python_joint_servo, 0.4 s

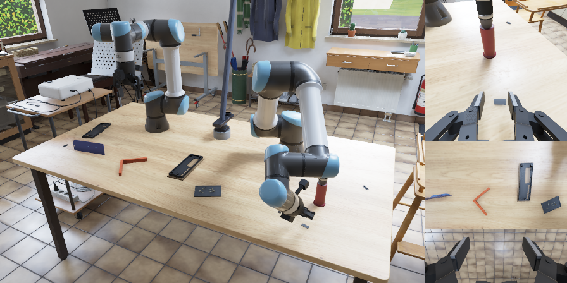R joints 13 3 81 84 90 13, 532 -177 387, 0 0 -100, 0 100 0, 85. L joints -22 41 78 78 117 -29, 588 605 74, -71 21 -68, 29 96 0, 41. Camera 1565 768 819, -79 -42 -44, -46 89 -2
right.servo_j([0.220, 0.056, 1.413, 1.470, 1.571, 0.220])
right.gripper.move(0.085)
left.servo_j([-0.381, 0.709, 1.356, 1.362, 2.050, -0.502])
left.gripper.move(0.041)

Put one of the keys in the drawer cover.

right.servo_j([0.220, 0.057, 1.412, 1.469, 1.571, 0.220])
left.servo_j([-0.386, 0.752, 1.353, 1.387, 2.079, -0.502])
